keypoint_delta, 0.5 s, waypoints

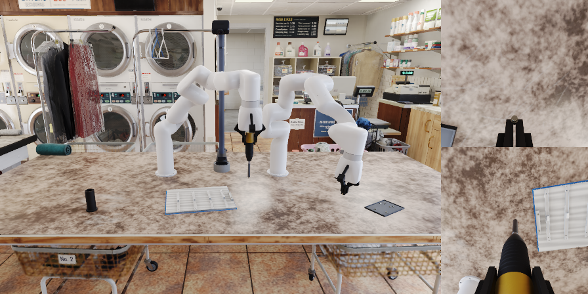R 127 317 1263, 2 99 14, -100 1 0, 36. L 557 544 1237, -7 99 7, -75 -10 65, 2. Camera 627, 0 27 96, 100 0 0

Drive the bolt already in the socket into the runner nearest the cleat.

R500499500465500500535499500 L598523474533498517529495526
